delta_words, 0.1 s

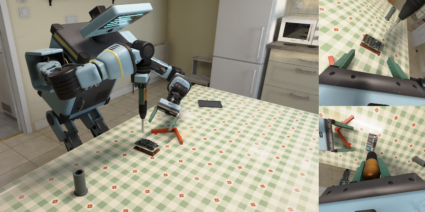R -58 422 992, 0 100 0, -10 0 -99, 34. L 21 583 1076, -44 56 -70, -90 -23 38, 95. Base. Camera 1429, 1 41 91, 100 -3 0

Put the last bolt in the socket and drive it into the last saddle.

R right 2 up 2 away 2 close 34 L right 17 up 3 away 22 tipaway 6 ccw 5 tipleft 5 close 33 B500500500
